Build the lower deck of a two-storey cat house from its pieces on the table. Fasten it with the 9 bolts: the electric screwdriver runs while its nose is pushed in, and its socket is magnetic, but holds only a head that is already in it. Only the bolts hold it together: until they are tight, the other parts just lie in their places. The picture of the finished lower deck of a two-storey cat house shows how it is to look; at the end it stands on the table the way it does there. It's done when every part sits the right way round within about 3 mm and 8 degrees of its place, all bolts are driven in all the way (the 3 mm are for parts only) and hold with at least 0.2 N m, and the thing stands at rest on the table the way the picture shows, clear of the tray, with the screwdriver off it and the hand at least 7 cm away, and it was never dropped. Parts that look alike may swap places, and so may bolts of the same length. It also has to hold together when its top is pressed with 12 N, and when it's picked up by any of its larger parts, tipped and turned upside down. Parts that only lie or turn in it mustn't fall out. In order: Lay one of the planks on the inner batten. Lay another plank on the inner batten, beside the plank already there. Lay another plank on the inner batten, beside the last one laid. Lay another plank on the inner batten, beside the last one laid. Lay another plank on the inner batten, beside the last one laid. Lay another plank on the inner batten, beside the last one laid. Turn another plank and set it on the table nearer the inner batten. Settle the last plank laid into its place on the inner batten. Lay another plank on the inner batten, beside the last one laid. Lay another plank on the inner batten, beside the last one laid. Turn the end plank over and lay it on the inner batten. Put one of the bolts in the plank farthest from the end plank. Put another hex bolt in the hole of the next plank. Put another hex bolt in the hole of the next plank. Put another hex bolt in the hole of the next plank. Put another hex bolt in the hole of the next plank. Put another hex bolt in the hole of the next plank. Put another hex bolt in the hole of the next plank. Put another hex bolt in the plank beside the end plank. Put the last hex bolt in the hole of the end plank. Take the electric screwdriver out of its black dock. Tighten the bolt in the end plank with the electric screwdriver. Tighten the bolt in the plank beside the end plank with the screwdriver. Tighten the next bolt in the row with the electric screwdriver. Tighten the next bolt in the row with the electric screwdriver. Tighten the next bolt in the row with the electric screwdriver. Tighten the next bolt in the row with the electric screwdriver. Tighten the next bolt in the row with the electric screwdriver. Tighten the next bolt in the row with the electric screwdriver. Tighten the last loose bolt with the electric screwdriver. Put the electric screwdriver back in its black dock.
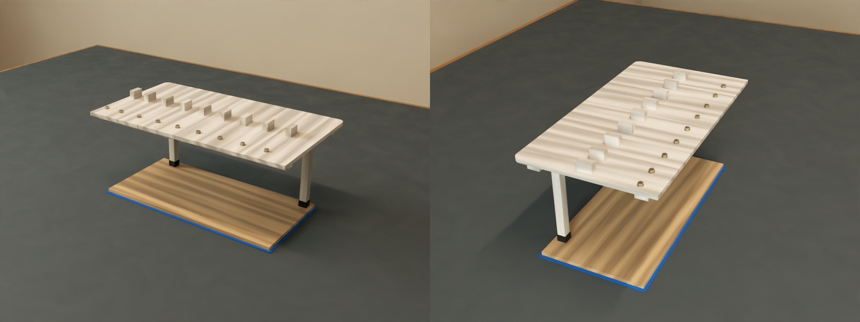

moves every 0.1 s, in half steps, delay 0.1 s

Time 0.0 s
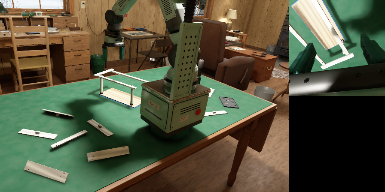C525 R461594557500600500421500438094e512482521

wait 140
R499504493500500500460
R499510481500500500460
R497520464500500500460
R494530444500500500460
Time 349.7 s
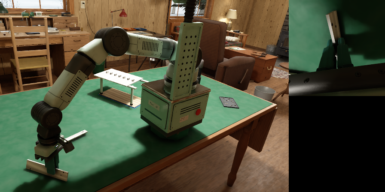C525 R427654403500600499470499405009e472544449

R500496500500500500505
R500498500500500500505
hold
hold
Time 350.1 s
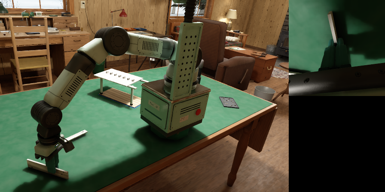C525 R427654404500600500470500405005e472544449

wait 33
R500498500500500500490
R500490500503500499500
R503478504508500498500
R506474519520500493500
R509474537534500489500
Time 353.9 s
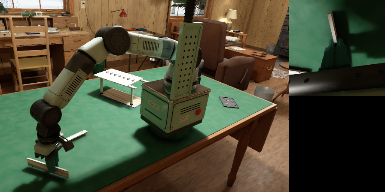C525 R427652404500600502470501405005e473543448

R511494538536500488500
R511518529535500490500
R506530517525500491500
R502524505514500496500
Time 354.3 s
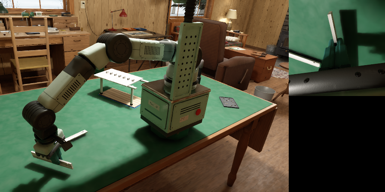C525 R429649410507597524471525408004e475550443

R499516502
R500510500500500500515
R500506500500500500506
hold
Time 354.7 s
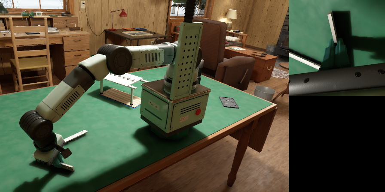C525 R430654412510594533472534410004e475558441

hold
hold
hold
R500500500500500500505
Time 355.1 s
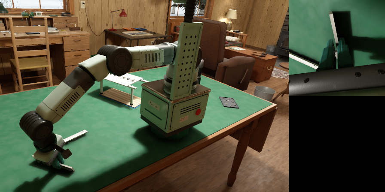C525 R430654412510594533472534410010e475558441

R499502497
R498504495500500500512
R498506492
R499508490500500500505
R497508489
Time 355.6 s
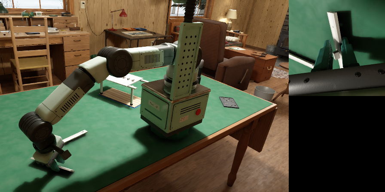C525 R429655411510594533472534410022e476560440

R497504489
R497500489
R496498491500500500515
R494490494495500502500
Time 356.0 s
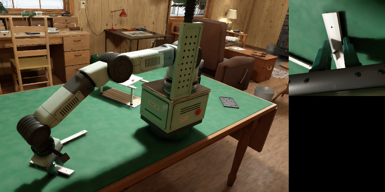C525 R429656409510594533472534410027e476565439

R493482501489500503500
R487476507480500507500
R483478511470500509500
R480478516465500510500
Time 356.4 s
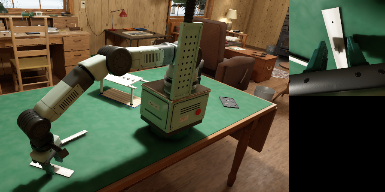C525 R427653408507597525471526408042e475556442

R480478516466500511500e477424567
R487478511477500508500
R493480505486500504500
R498488499
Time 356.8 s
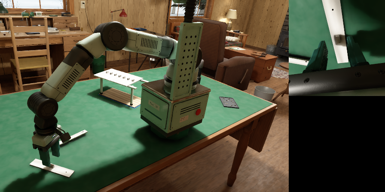C525 R423648412500600503470503405042e470540454

hold
R500500500500500500500
R500500500
hold
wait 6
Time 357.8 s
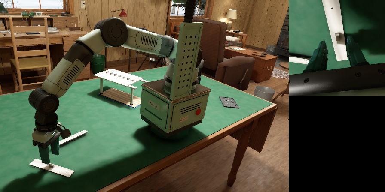C525 R423647412499600500470500405042e470538455

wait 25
R501506498500500500480
R504520497
R505532496
R506540497
R505538498
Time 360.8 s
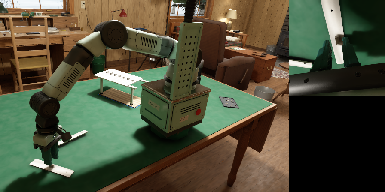C525 R423651411500600500470500405022e470540454

R503528499
R503518499
hold
hold
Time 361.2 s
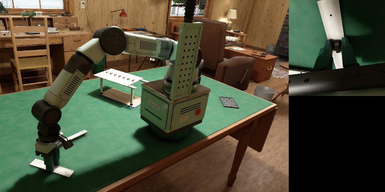C525 R424657411500600500470500405022e469545453

R500500500500500500478
hold
hold
hold
hold
